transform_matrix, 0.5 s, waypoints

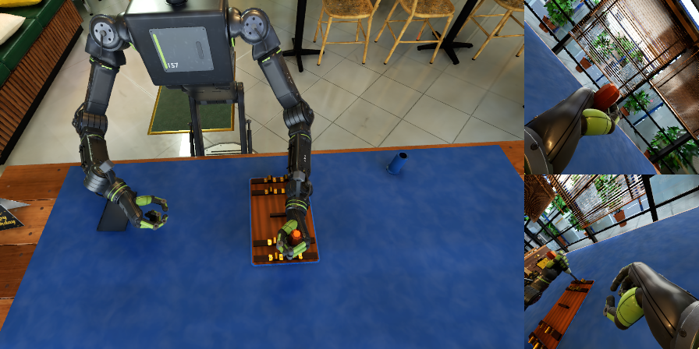R 538 -52 125, -8 90 -42, 100 9 -1, 1, tips 18 35 107, 18 59 108, 6 43 74, -10 40 66, -21 39 60. L 687 248 180, 63 -77 5, -76 -63 -12, 0, tips 35 -64 102, 20 -38 67, 5 -37 67, -9 -33 63, -22 -31 60. Base. Camera 860 225 824, -53 0 -85, 4 100 -2
right matrix: -0.025 0.996 -0.084 0.538 0.421 0.087 0.903 -0.052 0.907 -0.012 -0.421 0.125; gripper: 0.001; thumb: 0.018 0.035 0.107; index: 0.018 0.059 0.108; middle: 0.006 0.043 0.074; ring: -0.010 0.040 0.066; little: -0.021 0.039 0.060
left matrix: -0.126 -0.764 0.633 0.687 -0.034 -0.634 -0.772 0.248 0.991 -0.119 0.054 0.180; gripper: 0.000; thumb: 0.035 -0.064 0.102; index: 0.020 -0.038 0.067; middle: 0.005 -0.037 0.067; ring: -0.009 -0.033 0.063; little: -0.022 -0.031 0.060
base: 0.000 0.000 0.000

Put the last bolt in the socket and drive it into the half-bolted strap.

right matrix: -0.025 0.996 -0.084 0.538 0.421 0.087 0.903 -0.052 0.907 -0.013 -0.421 0.125; little: -0.021 0.039 0.059
left matrix: -0.126 -0.763 0.634 0.688 -0.029 -0.636 -0.771 0.248 0.992 -0.116 0.058 0.175; thumb: 0.035 -0.066 0.102; index: 0.020 -0.046 0.056; middle: 0.005 -0.047 0.060; ring: -0.011 -0.044 0.054; little: -0.022 -0.040 0.049
